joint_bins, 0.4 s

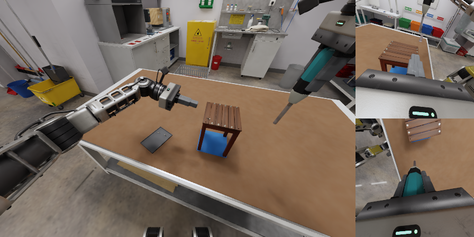R joints 126 63 -96 103 -68 111 -31, 382 -310 398, 0 0 -100, 96 -27 0, 34. L joints 64 20 -64 68 -42 67 -81, 477 -63 260, -29 -94 -18, -96 30 0, 0. Torso joints 412. Base. Head 0 44. Camera 122 0 529, 72 0 -70, 0 -100 0

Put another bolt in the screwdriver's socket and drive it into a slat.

157 159 102 130 121 139 97 3 128 128 128 128 128 128 127 1 129 128 128 128 128 128
